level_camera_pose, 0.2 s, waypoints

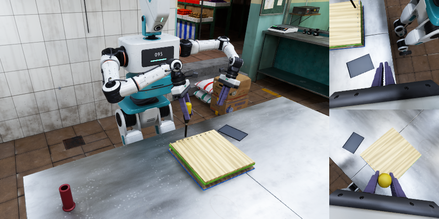R 130 594 1051, 31 94 -13, -40 0 -91, 37. L 353 666 1333, -29 94 -18, -51 0 86, 6. Base. Camera 1555, 1 47 88, 100 -2 0
R533648513531594487460500409037 L588667583471594482449500586006 B500500500

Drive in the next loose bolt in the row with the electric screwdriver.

R530648511531594487460500408027 L588667583471594482449501586008
